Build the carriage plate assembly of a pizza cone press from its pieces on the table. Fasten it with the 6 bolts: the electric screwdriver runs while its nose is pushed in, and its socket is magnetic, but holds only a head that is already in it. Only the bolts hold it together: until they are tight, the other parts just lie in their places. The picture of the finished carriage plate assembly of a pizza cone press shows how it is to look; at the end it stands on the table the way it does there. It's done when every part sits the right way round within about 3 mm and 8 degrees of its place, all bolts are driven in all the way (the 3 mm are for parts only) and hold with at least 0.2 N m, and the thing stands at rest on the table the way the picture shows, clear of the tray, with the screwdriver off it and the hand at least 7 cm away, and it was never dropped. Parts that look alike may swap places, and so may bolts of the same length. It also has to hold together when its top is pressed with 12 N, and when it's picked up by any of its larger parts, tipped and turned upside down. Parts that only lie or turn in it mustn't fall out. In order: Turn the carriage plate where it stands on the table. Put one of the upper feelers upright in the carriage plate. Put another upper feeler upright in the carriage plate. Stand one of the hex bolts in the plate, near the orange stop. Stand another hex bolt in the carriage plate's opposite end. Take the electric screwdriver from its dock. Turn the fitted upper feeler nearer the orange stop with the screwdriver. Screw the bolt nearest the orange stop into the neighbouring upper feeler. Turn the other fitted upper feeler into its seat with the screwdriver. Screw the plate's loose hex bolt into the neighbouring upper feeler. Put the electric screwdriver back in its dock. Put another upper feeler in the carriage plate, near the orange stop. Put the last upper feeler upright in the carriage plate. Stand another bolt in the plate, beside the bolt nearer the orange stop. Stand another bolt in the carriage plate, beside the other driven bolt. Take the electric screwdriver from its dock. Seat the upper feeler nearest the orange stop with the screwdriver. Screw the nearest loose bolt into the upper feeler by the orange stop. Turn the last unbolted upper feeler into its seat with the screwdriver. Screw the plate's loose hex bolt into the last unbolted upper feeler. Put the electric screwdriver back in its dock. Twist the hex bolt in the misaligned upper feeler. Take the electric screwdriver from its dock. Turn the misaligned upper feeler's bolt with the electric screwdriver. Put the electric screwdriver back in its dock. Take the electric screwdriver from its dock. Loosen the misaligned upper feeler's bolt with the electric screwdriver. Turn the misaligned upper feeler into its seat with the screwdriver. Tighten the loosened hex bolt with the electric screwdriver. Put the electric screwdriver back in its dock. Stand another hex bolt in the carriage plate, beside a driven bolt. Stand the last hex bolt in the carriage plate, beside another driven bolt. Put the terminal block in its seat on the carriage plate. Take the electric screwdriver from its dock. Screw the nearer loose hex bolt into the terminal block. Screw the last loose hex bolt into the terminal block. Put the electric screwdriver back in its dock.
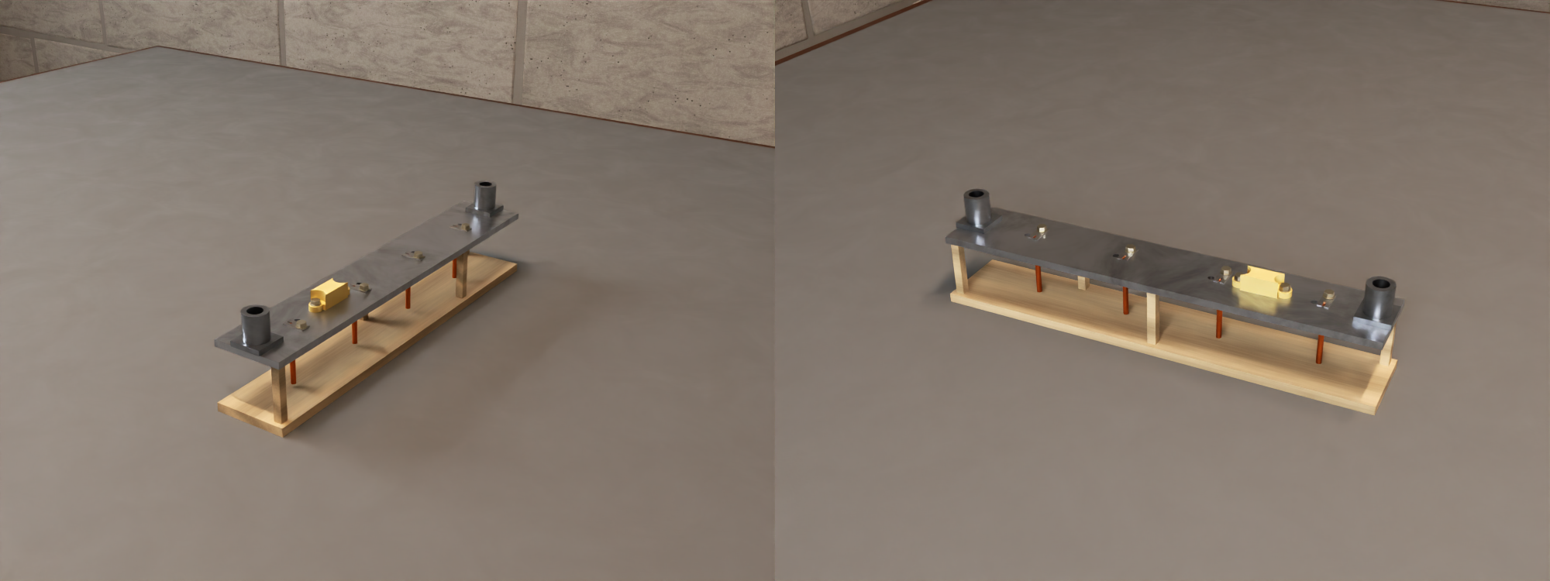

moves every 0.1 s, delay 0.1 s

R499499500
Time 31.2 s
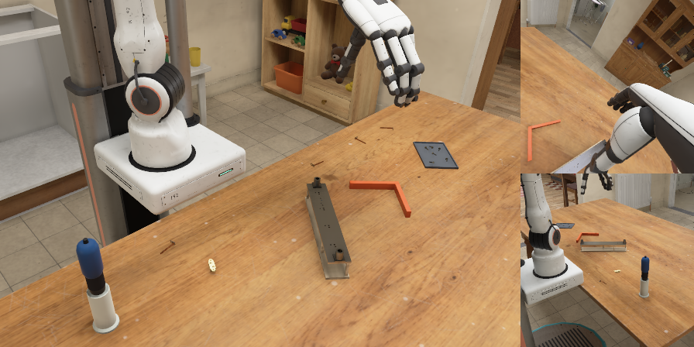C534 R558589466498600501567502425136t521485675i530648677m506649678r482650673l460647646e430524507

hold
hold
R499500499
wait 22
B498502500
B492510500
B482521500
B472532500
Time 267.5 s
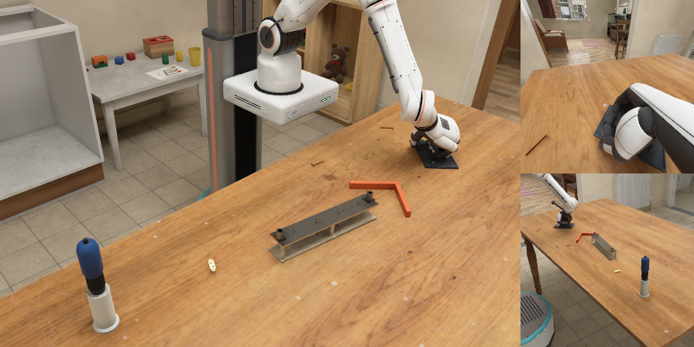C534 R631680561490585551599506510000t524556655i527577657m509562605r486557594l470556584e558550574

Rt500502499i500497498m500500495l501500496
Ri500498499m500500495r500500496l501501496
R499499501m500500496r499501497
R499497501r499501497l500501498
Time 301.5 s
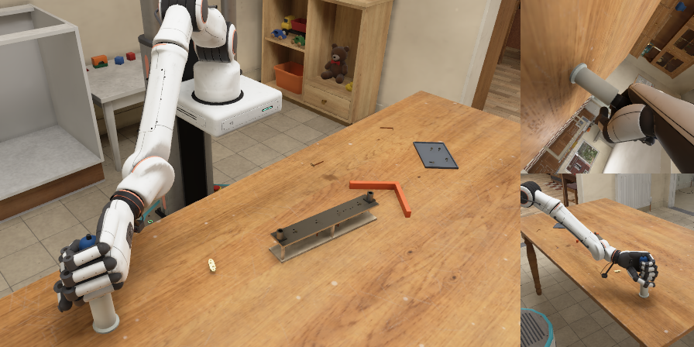C534 R411650381416514447555513417000t549587648i529558594m508555598r486550592l469549588e455569525

R502492504t502503499m500504489r500504490l499508486
R502488504t501503498m500505489r500504490l500509486
R502484503m499506489r500505489l500510485
R501482502m499507489r500506489l499511484
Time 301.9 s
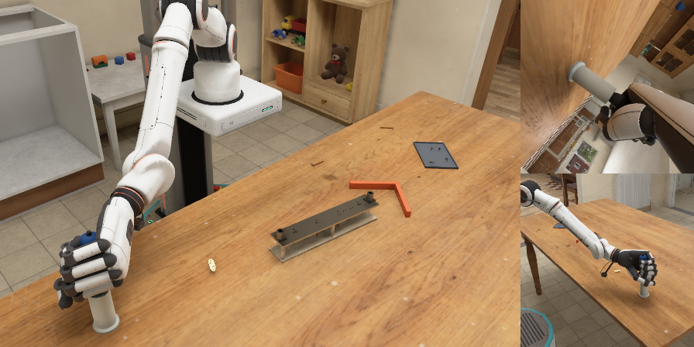C534 R412648382416514447555513417000t549590646i529557592m508554595r487549589l470548587e456568526

R500479501i500506493m499507488r499507489
R500478502m499508488l499511484
R500473502i500507492r499508489
R499468502501500498500m499509488l500511483
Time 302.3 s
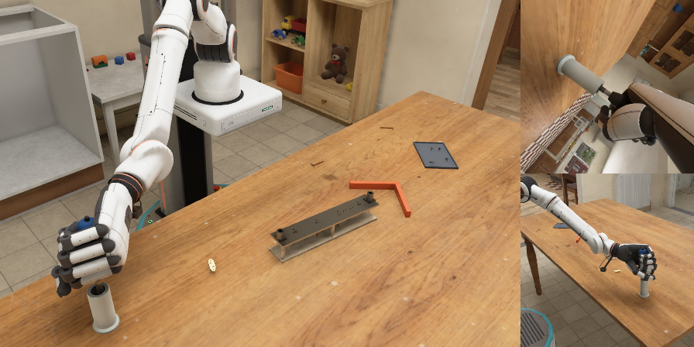C534 R412640382417514446556514418000t549591646i529557591m508554594r487549588l470548586e456563529

R498466501m500510488
R499467501i500508493r499508489
R500476502l500511483
R501483502
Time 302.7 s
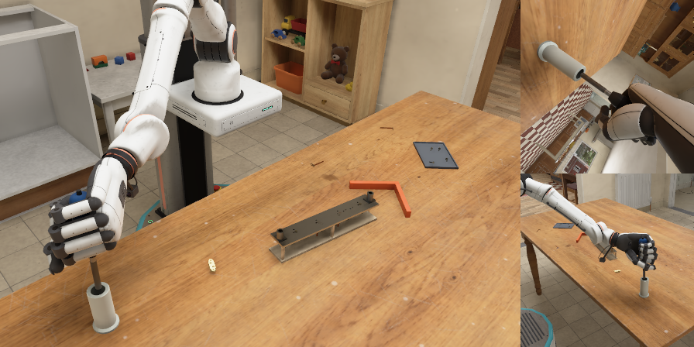C534 R411627382417515446556514418000t549591646i529557591m508554594r487549588l470547585e456557534

R501491501
Rr499508489
Ri499508493m499510489
Rl500510483
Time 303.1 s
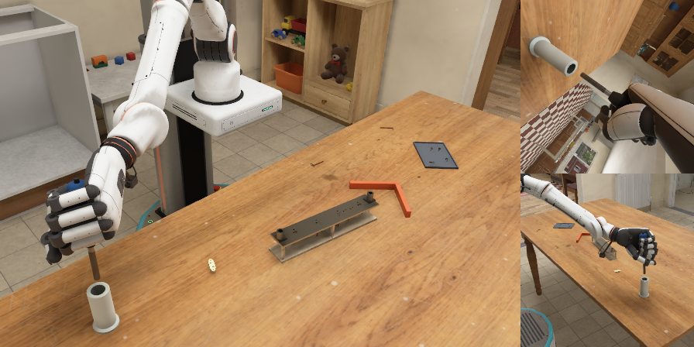C534 R412623382417515446556514418000t549591646i529557591m508554594r487549588l470547585e457555535

R500498502
Rl500510482
Rm499510489
hold
hold
hold
hold
Rr498508489
Rl499510483
hold
Ri500509493
hold
hold
Rl499510483
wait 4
Rr499509490
hold
hold
Ri501509494
Rm499511490
Rl498510483
hold
hold
hold
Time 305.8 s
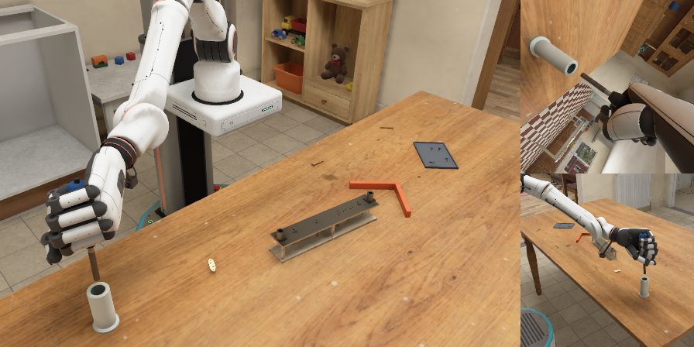C534 R412623382417515446556514418000t549591645i529558591m508554594r487549588l470547585e457555535

hold
Ri500508493
hold
Rl499510483
Rr499508489
hold
R502496502m498510489
R505494504
R517496509501498499500i499509493
R529499515502497499500m499510489
R538503521503496499500
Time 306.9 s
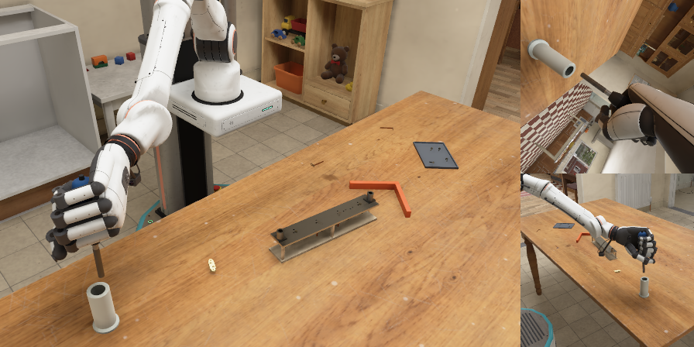C534 R415622384418515445557514419000t549591645i529558591m507554594r487549588l470547585e458553537

R542505523503495499500
R543504523503495499500i500508493
R543503522503495499500
R543502523503495499500
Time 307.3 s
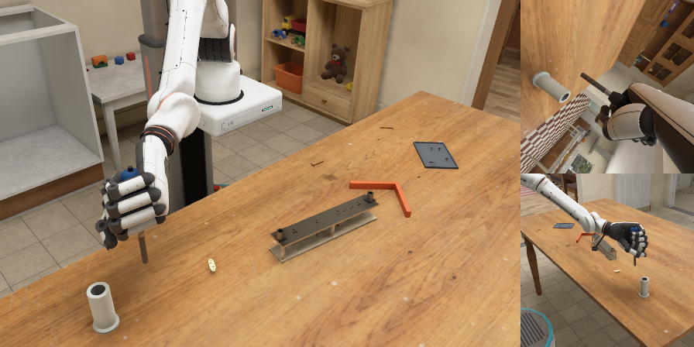C534 R433625392422517439563516424000t549591645i529558591m507554594r487549588l470547585e463546543

R544502524503495499500
R545502523502495500500
R545502523502494500500
R545501523502494499500
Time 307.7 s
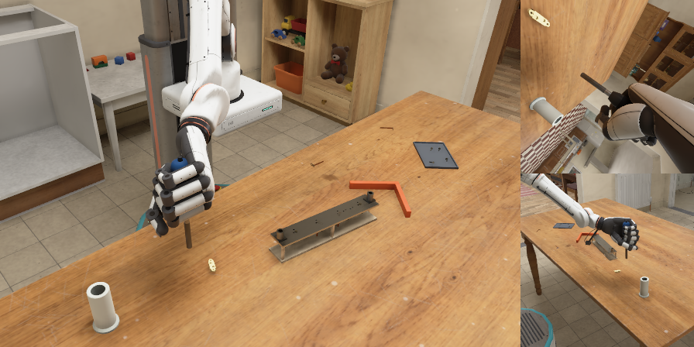C534 R451626401427519434568518429000t549591645i529558591m507554594r487549588l470547585e469540550

R544500523501494499500l498510483
R543502523501494499500r498508490
R542503523502493500500m500510489
R541502523501493500500
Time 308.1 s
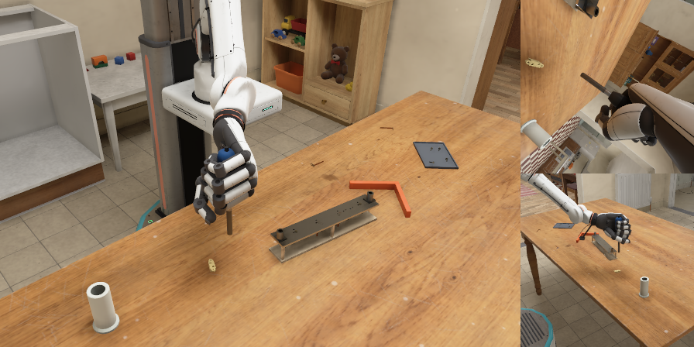C534 R473628412435520427576519437000t549591645i529558591m507554594r487549588l470547585e474536557

R542502524501493499500
R543502524501493499500i501508493
R544501523501492499500
R543501523501492499500
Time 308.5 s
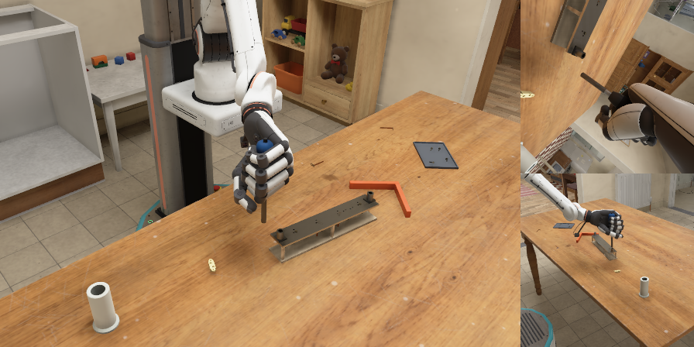C534 R490629420442520421581520445000t549591645i529558591m508554594r486549588l470547585e478534562

R542501523500492500500
R542503523500492500500
R542503522501492499500l499510483
R542502522501492499500m499510489r499508490
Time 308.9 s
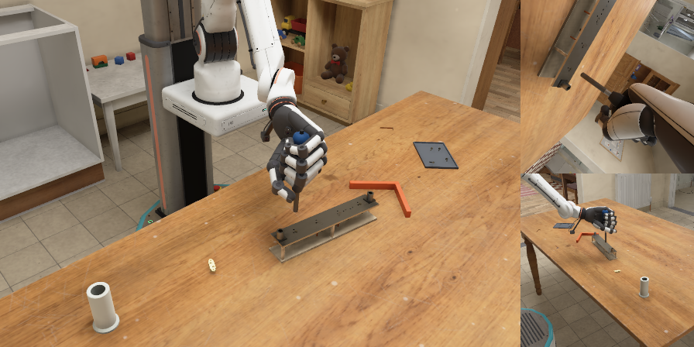C534 R512631431453520414588520456000t549591645i529558591m508554594r486549588l470547585e482532566

R542501524500492499500i500508493
R539500522500492499500
R535499519500492499500
R527500515500494499500
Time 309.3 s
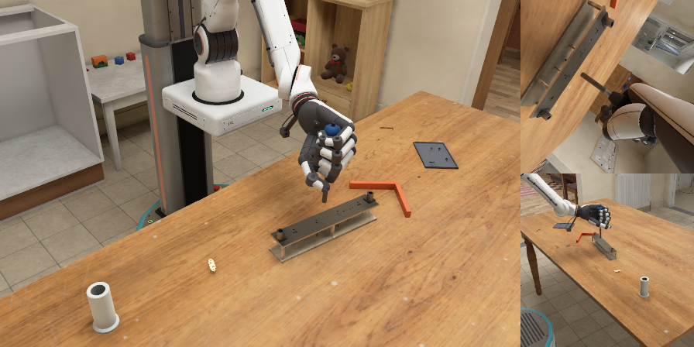C534 R529632440462519410592520465000t549591645i529558591m508554594r487549588l470547584e486532570

R518501512500496499500
R509503507501497499500m499510490
R502504503
hold
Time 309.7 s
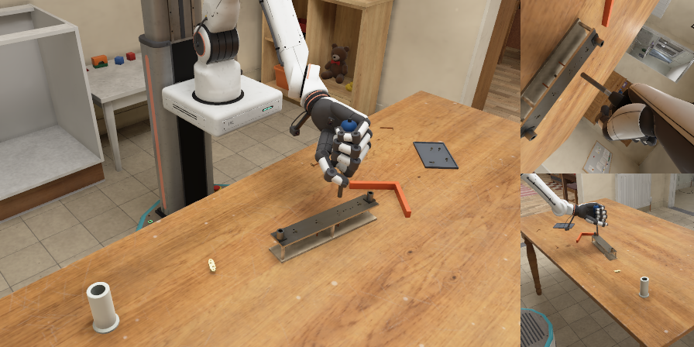C534 R541633446469519407594519473000t549591645i529558591m508554594r487549588l470547584e488532571

R499499500
hold
R499498501501500500500i499508493
hold
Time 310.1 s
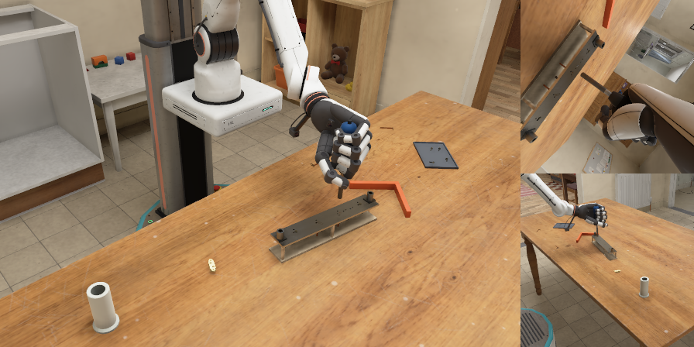C534 R541633446470519407594519473000t549591645i529558591m508554594r487549588l470547585e488532570

Rl498510483
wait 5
Ri500508493m498511490
hold
hold
hold
Rm499510490
hold
hold
hold
Ri501508493
Rm500510490
hold
hold
R500499501
R499501501
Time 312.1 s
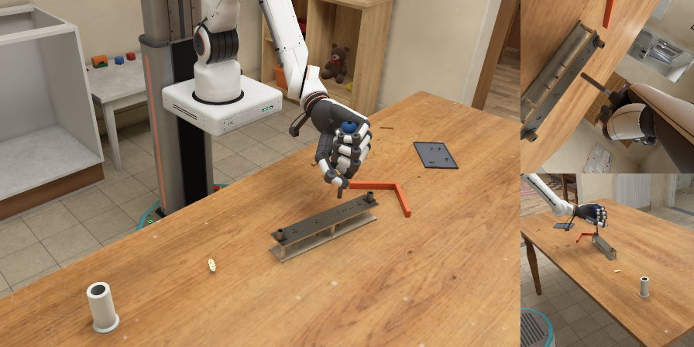C534 R541633446470519407594519473000t549591645i529558591m508554594r487549588l470547584e488532570

R499504501501500500500
R499508501
R499510500501500500500l499510483
R499511500i500509493
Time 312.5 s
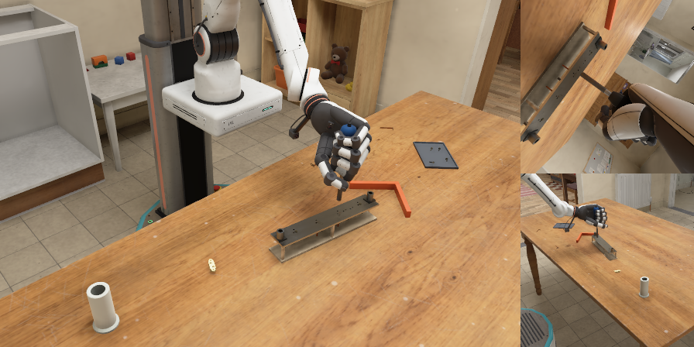C534 R541636446469519407594520473000t549591645i529558591m508554594r487549588l470547584e489533569

R499510500
R499506500
R499503500
R499501500m499510490
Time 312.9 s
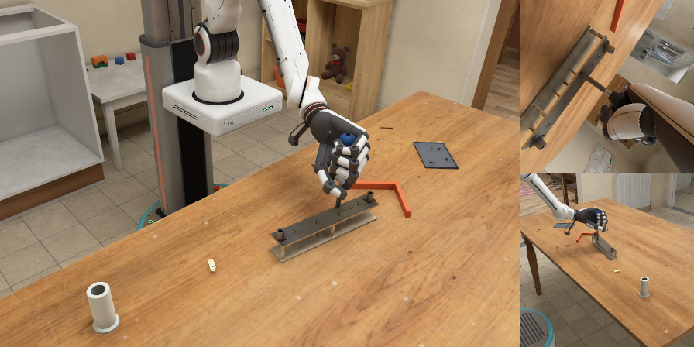C534 R540641446469519407594520473000t549591645i529558591m508554594r487549588l470547585e491535566

hold
hold
R499500501501500500500
hold
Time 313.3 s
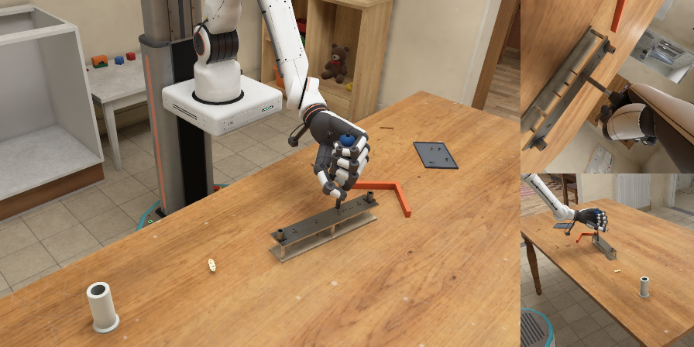C534 R540641446469520407594520473000t549591645i529558591m508554594r487549588l470547585e491535566

hold
Ri499509493
R500499499r498509491
R502499497
R503498496l498510483
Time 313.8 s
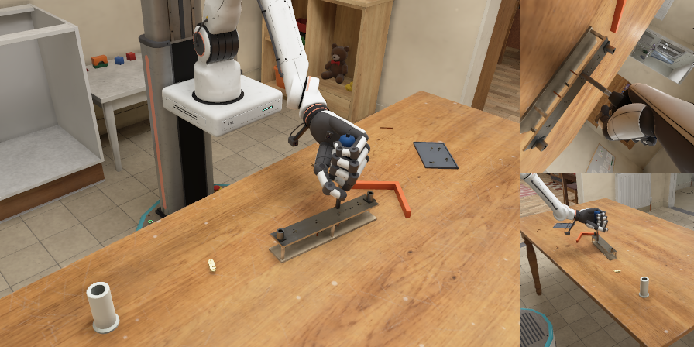C534 R540641445469521407594520473000t549591645i529558591m508554594r486549588l470547585e491535566

R502498496i500508493m499510489r499508490
R503499497
R504499497
R504500497
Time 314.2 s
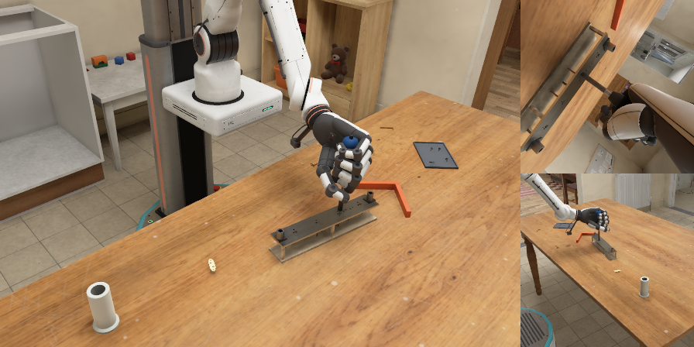C534 R542641443469520407594520473000t549591645i529558591m508554594r486549588l470547585e492536565

R503499497i501508493
R502499496
R501499495
R499499495
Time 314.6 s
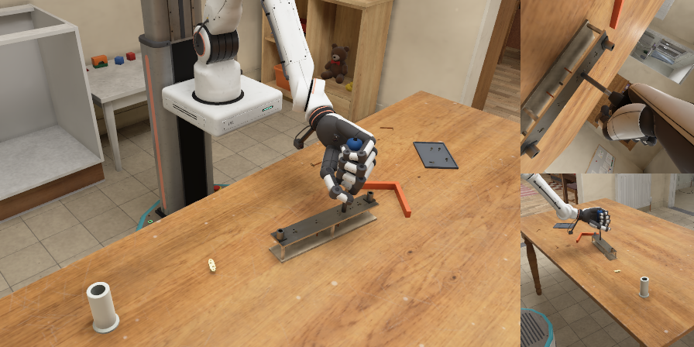C534 R544641442469521407594521473000t549591645i529558591m508554594r487549588l470547584e493537564

R498498495
R496499496
R495499496m499510490
R495499497
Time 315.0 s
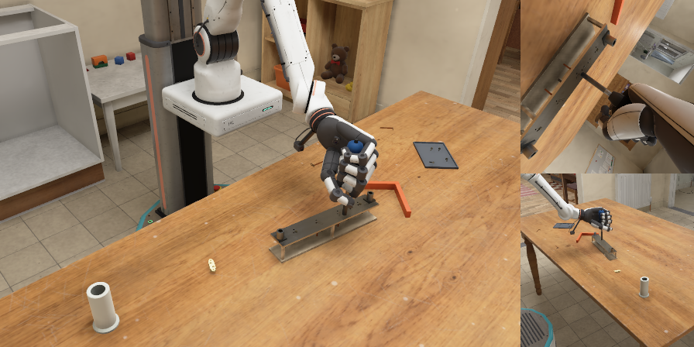C534 R543641439469520407594520473000t549591645i529558591m508554594r487549588l470547584e493537562

R495499498
R494499500
R493499501
R493499502
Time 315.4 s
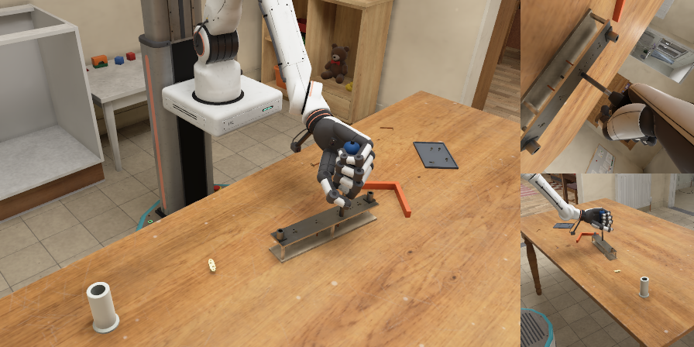C534 R541641438469521407594520473000t549591645i529558591m508554594r487549588l470547584e492537562

R494499503i500508493
R495499504
R496499505
R497499505l499510482
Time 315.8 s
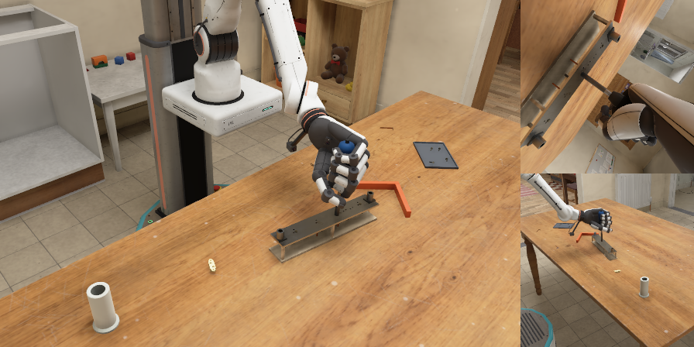C534 R539641439469521407594520474000t549591645i529558591m508554594r487549588l470547584e490537562

R498499504
R499499504
R499499504r498508490
hold
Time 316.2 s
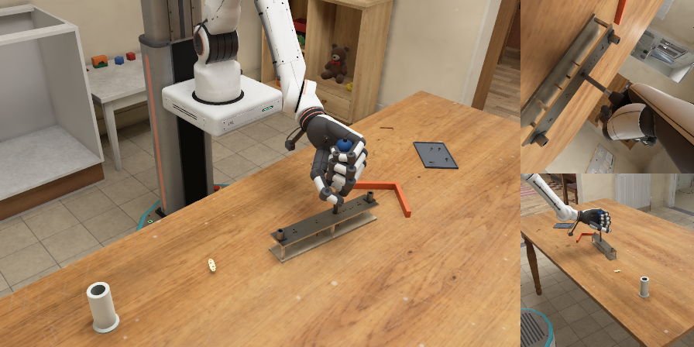C534 R538641440469520407594520473000t549591645i529558591m508554594r487549588l470547584e490536563

hold
hold
Rl498510483
hold
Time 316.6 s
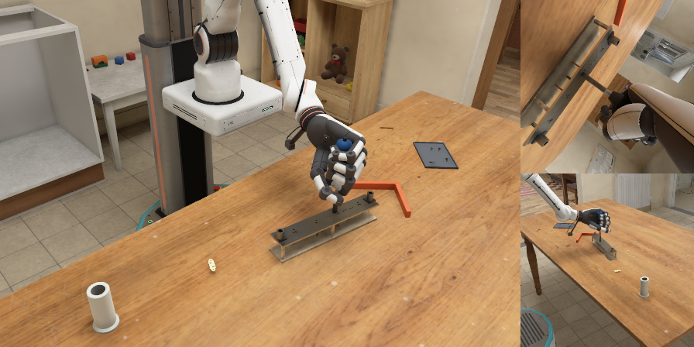C534 R538641441469521407594520473000t549591645i529558591m508554594r486549588l470547584e490536564

hold
hold
hold
Rr499508490
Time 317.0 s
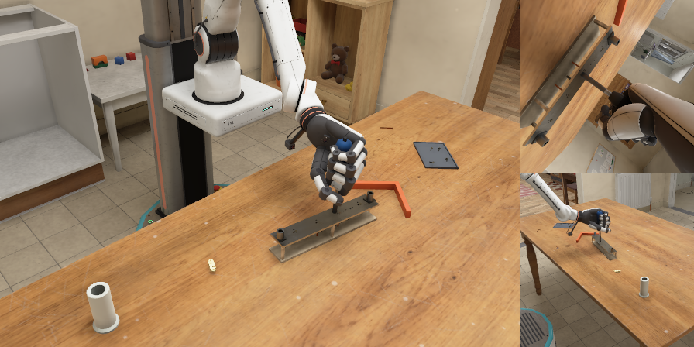C534 R538641441469521407594520473000t549591645i529558591m508554594r486549588l470547584e490536564

hold
hold
hold
hold
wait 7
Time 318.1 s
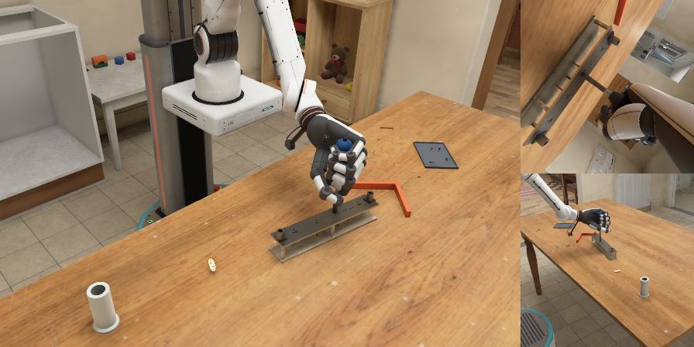C534 R538641441469521407594520473000t549591645i529558591m508554594r487549588l470547584e490536564

R499498501
R499497501m499511491l499510484
R500495501
R500493501
R499492501
hold
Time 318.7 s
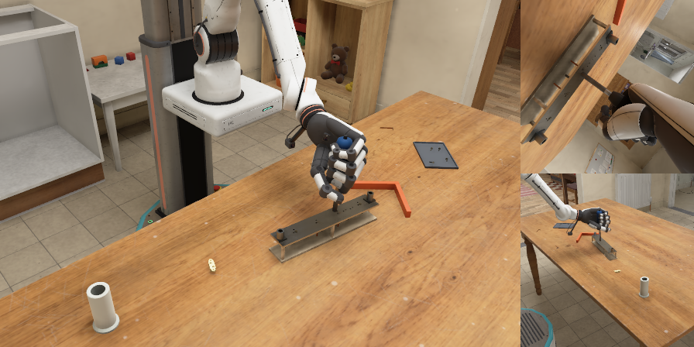C534 R538640441469520407594521473000t549591645i529558591m508554594r487549588l470547584e490535564

Rm499510490
Ri499508493
R500498501
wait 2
Ri500508493
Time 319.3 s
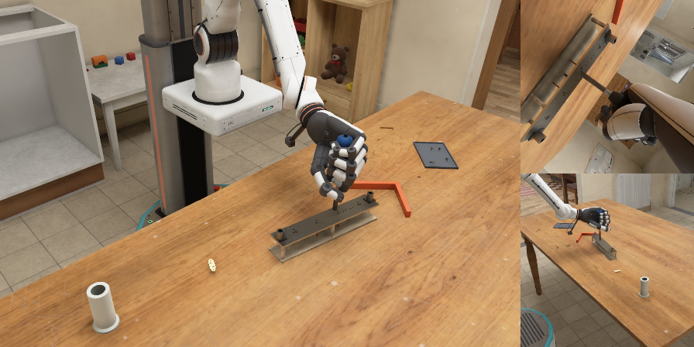C534 R538639441469520407594520473000t549591645i529558591m508554594r487549588l470547584e489535565

hold
Rl498510484
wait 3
Ri501508493
hold
R500497501
R501495501
R506493503
R515493509
R524493514
